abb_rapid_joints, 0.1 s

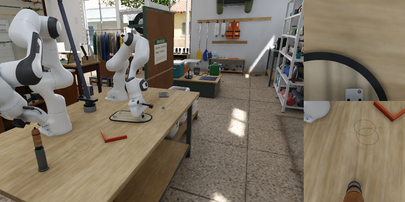R joints -23 6 -36 125 15 84 14, 315 -692 240, -10 57 -82, 98 18 0, 56. L joints 7 40 33 119 -71 32 -77, 491 -23 33, 26 3 -96, 13 -99 0, 29. Camera 1134 -1221 605, -40 86 -32, 91 42 -2
T_ROB_R: MoveAbsJ [-22.5,5.8,-36.4,125.3,14.8,84.1,14.1], vmax, fine, tool0;
T_ROB_R: g_MoveTo 55.5;
T_ROB_L: MoveAbsJ [7.4,40.3,33.2,119.5,-70.9,32.3,-77.1], vmax, fine, tool0;
T_ROB_L: g_MoveTo 28.5;

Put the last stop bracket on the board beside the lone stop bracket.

T_ROB_L: MoveAbsJ [5.7,38.0,34.9,120.8,-68.2,32.9,-79.5], vmax, fine, tool0;
